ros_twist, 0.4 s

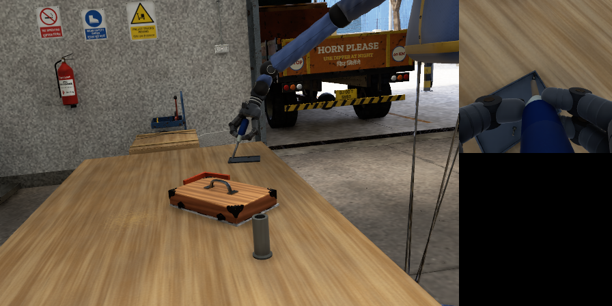R 797 -516 861, 40 40 -82, 84 -53 15, 17, tips 0 -21 157, 15 15 159, -15 22 159. Base. Camera 543 1303 1222, 16 -96 -23, -99 -15 -8

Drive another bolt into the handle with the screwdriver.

twist: {linear: {x: -0.037, y: -0.049, z: -0.056}, angular: {x: 0.58, y: -0.58, z: 0.13}}
gripper: {position: 0.002}
thumb: {thumb_x: 0.000, thumb_y: 0.000, thumb_z: 0.000}
index: {index_x: 0.000, index_y: 0.000, index_z: 0.000}
middle: {middle_x: 0.000, middle_y: 0.000, middle_z: 0.000}
cmd_vel: {linear: {x: 0.000, y: 0.000}, angular: {z: 0.000}}
